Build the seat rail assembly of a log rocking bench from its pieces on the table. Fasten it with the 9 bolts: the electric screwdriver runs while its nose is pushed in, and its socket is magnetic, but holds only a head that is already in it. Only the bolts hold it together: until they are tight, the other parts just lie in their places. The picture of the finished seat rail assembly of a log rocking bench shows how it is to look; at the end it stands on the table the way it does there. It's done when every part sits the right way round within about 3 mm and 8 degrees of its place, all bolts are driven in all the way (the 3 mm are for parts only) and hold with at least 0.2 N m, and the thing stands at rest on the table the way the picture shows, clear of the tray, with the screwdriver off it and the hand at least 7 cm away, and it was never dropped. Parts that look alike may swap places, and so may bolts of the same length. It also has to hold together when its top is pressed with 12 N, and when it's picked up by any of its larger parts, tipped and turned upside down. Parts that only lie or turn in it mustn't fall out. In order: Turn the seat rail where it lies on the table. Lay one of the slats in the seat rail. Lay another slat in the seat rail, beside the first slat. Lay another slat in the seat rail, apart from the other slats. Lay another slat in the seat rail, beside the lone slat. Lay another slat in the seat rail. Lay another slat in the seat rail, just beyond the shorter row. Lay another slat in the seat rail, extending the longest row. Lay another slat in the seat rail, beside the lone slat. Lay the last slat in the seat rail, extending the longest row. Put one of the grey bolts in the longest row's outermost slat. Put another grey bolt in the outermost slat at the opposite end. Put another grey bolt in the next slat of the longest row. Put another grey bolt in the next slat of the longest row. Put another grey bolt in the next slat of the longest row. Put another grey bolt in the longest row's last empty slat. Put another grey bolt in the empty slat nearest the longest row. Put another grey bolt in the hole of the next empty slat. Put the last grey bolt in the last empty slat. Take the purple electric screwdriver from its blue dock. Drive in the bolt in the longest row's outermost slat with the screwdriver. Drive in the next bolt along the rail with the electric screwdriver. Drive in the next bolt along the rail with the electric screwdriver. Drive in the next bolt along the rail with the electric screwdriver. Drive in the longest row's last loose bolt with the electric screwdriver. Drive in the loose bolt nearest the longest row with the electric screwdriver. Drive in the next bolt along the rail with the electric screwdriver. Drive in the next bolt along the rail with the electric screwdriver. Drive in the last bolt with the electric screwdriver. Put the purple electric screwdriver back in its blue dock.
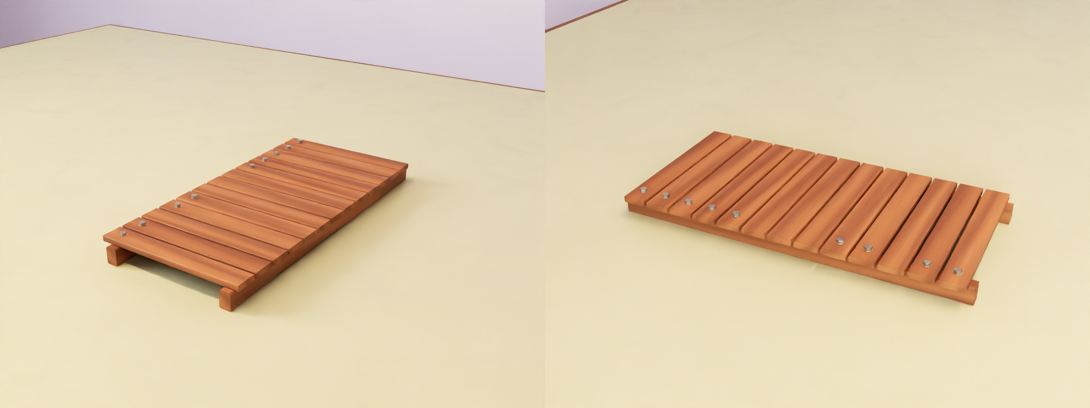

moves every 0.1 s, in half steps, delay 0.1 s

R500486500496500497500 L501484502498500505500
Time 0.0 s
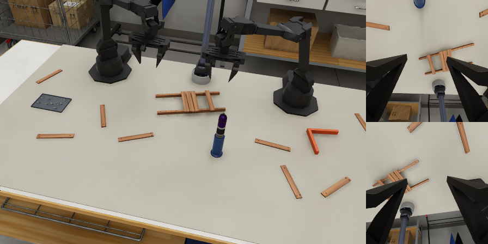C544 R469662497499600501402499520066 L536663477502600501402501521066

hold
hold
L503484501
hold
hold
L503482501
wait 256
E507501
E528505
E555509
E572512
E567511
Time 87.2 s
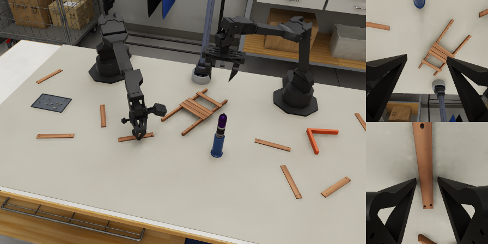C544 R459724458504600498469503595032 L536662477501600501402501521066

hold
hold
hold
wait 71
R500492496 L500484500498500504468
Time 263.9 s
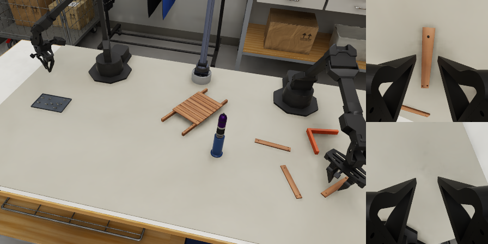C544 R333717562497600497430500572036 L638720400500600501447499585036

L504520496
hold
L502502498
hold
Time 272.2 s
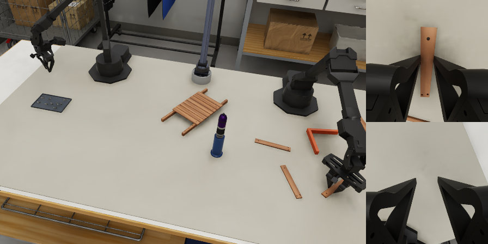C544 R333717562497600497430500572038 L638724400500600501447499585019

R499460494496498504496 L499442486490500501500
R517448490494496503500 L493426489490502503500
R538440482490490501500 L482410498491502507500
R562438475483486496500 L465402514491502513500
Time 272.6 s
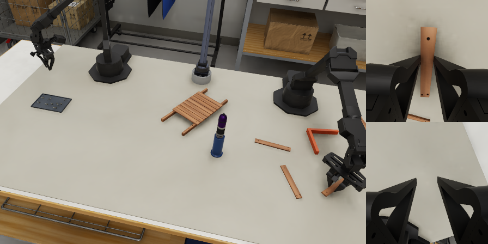C544 R336712561499600495429503570034 L637720401499600502447498585019

R583438467479482492500 L447400532494504521500
R597438464475480491500 L429404550495506529500
R604438459473478489500 L414410563498506534500
R608440455473476489500 L405414570498506538500
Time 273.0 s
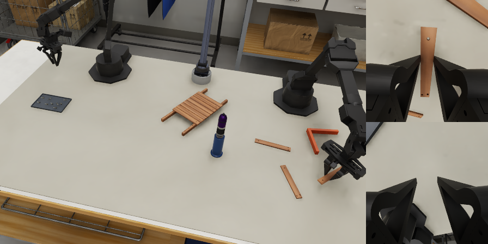C544 R350703557506598483422515561034 L628710408486599502449491586019

R607442451472476487500 L399418577498506540500
R609442446470476487500 L399422577498506540500
R611444444470476487500 L400424579498506540500
R615444444470476487500 L402424579498506540500
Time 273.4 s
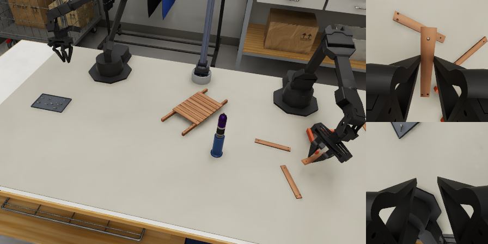C544 R368695549517594470417530547034 L613701420465594505455479587019

R617446444470474487500 L401424577498506542500
R619448445470474485500 L401426575498504542500
R619452447468474485500 L401432577498504542500
R617458450468476485500 L398436579498506542500
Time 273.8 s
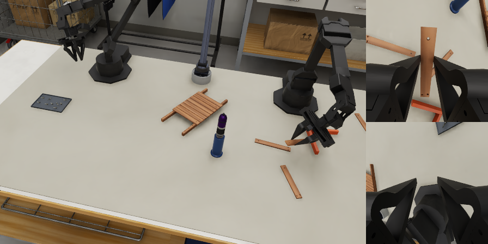C544 R386687541529586459415543529034 L598692432446584508463468587019

R618462452468474485500 L396440579499506544500
R618462452469474487500 L395442577499506544500
R617464450468474485500 L395444577499504544500
R619464449468474485500 L393446577499504544500
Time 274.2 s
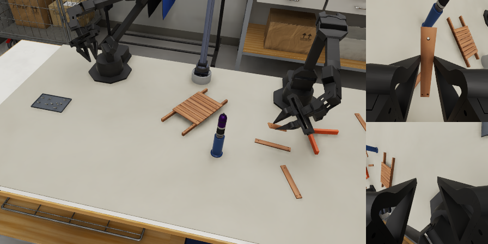C544 R405681533542576451416553510034 L581686445429569512475459588019

R619466449466474483500 L391448578499504546500
R622466451466472483500 L390452580501506546500
R621470449466472481500 L392458580503504546500
R625476447468472479500 L394468579505504546500
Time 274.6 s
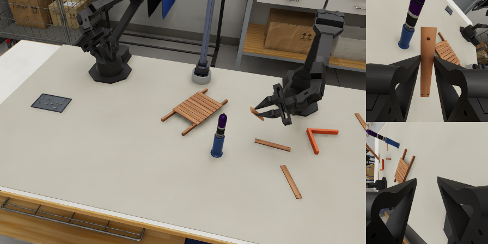C544 R425677525557563446421560487034 L564681458415550516489453588019

R625480447469474477500 L396474581505504546500
R625480447469474475500 L400474581505504546500
R624478451471476475500 L400476583507504546500
R618478454472478479500 L400480581509504545500
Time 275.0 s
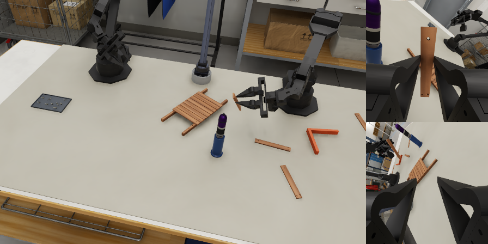C544 R445674517572546448433564464034 L548678471406527520504451587019

R614486456476480480500 L399480577509502543500
R610496460480480482500 L401478569508502539500
R608500459482482484500 L407480556507500533500
R608504457482482484500 L420484543505498526500
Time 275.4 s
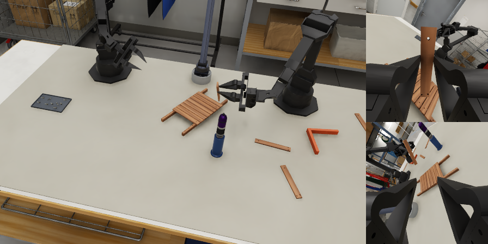C544 R464675511582533453444563446034 L532677483403506523517450585019

R606506453480482486500 L436484527502498518500
R605508451480482484500 L451482513
R609506450478482484500 L466482502
R617506450476480482500 L479484496499498506500
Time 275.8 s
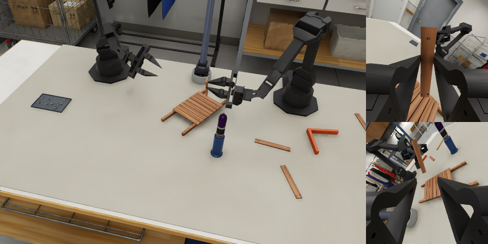C544 R480678505589523460454559433034 L523677488403500523520450584019

R621504449474480481500
R623504449472480479500
R622502451472480479500
R616504456474482481500
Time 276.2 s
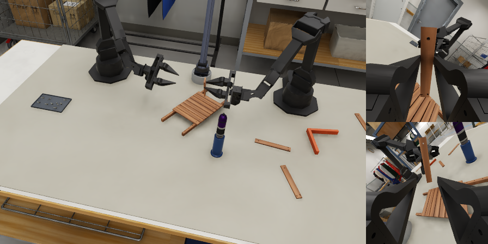C544 R497681498594512467466552422034 L523677487402500522519449584019

R607502461478484484500
R593500470485490488500
R576494478489494491500
R555488486
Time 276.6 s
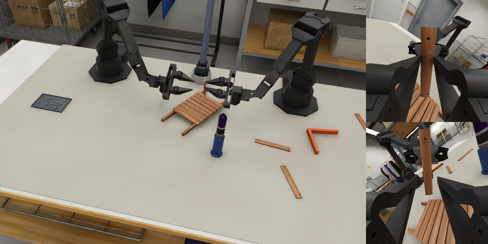C544 R514685492597502474476546414034 L523677487402500522519449584019

R535484490
R519484490
hold
hold
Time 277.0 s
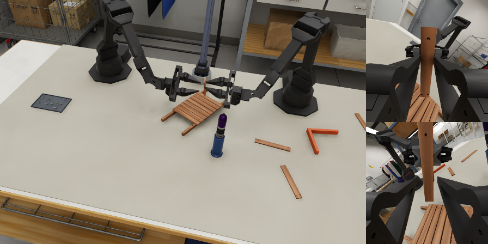C544 R518685491597502475477545414034 L523677487402500522519449584019

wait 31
R508486497
R512486497
R517486494
R523484492498500498500
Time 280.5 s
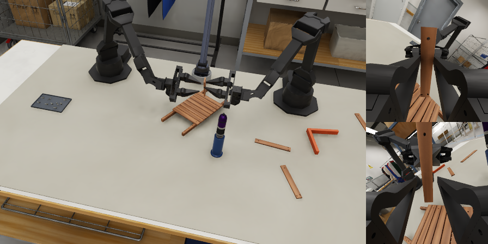C544 R519685491597502475477545414034 L523677487402500522519450584019

R525484491500502498500
R525484491
R521486494
R517484494498500496466
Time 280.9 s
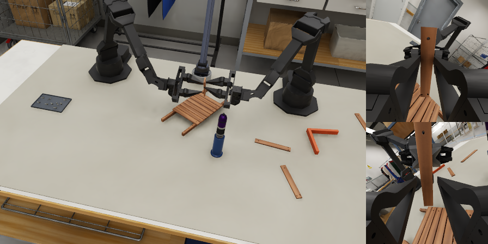C544 R522685490597502474476546414034 L523677487402500522519450584019

hold
hold
hold
hold
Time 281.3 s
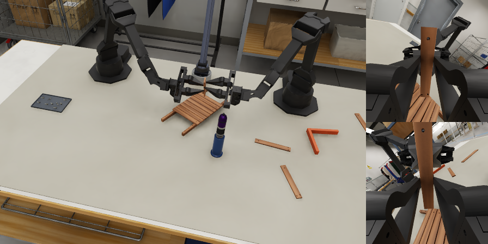C544 R523685490597502474476546414020 L523677487402500522519450584019

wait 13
L498482500
L502478502497500506500
L506474503497500506516
L506472503
hold
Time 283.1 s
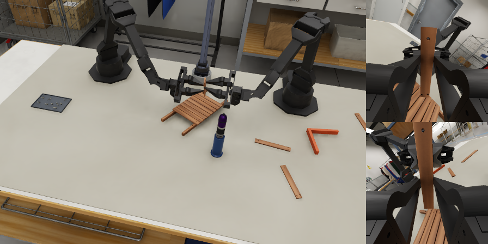C544 R523685490597502474476546414020 L523677487402499522519450584030

hold
R502482498 L508474501
R496476498 L518476496496500504500
R488472499496500500500 L527476491494502501500
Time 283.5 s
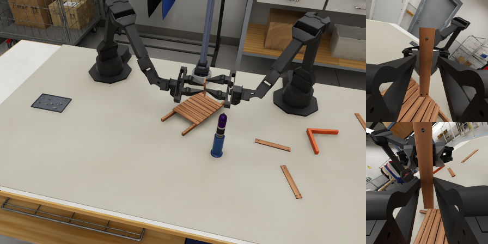C544 R523685490597502474476546414020 L523676487402499522519450584035

R480474498499500508500 L541480486491504495500
R474472499500500516500 L548484481487506489500
R475468495500500524500 L556486476480508482500
R477472494499500530500 L559490472475512476500
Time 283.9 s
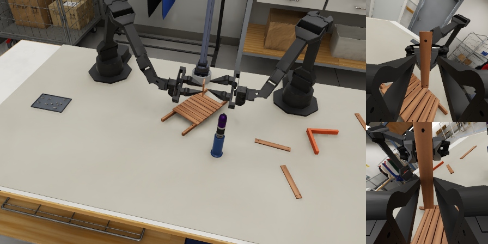C544 R521686490596510475473547416020 L529676485403505525519451585035

R477476490500500536500 L561494468471512471500
R479474488498500536500 L559496466468514467500
R478474484498500536500 L559498466468514465500
R480472486496500537500 L559500468468514465500
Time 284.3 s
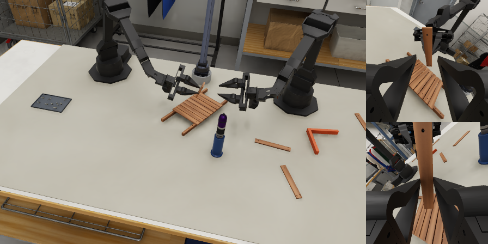C544 R517689490592532477464545419020 L539679481408526530517457589035

R482472486494500535500 L561500466468514465500
R487476487494498535500 L561502464468514465500
R491488489496496535500 L560504462468514465500
R493496493498494536500 L558506462468514465500
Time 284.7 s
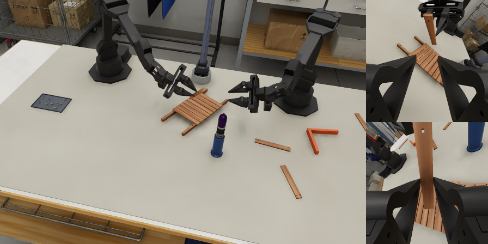C544 R514691488582553478453540421020 L549683476419550532515466593035

R493500495498494536500 L558508462468514465500
R491504495498492538500 L558512460470514465500
R489510495500492540500 L558520458472514465500
R487512493500494542500 L560526458474512462500
